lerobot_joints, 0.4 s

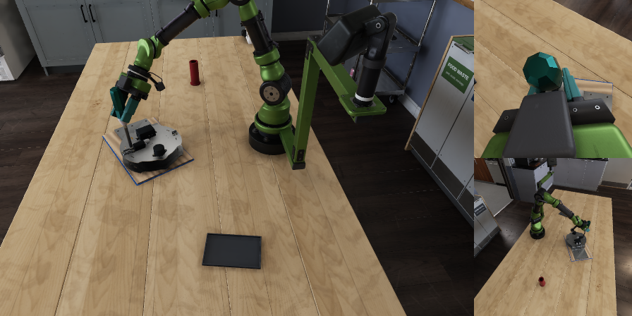R joints 31 19 28 108 35 40 -95, 491 59 191, 48 49 -73, 71 -70 -1, 38. Camera 250 957 765, -9 -75 -65, -99 13 0
{"j1.pos": 31.1, "j2.pos": 19.1, "j3.pos": 28.4, "j4.pos": 107.6, "j5.pos": 34.5, "j6.pos": 40.5, "j7.pos": -94.7, "grip.pos": 40}

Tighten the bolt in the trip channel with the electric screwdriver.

{"j1.pos": 28.2, "j2.pos": 16.8, "j3.pos": 26.4, "j4.pos": 100.7, "j5.pos": 26.9, "j6.pos": 47.5, "j7.pos": -87.3, "grip.pos": 30}
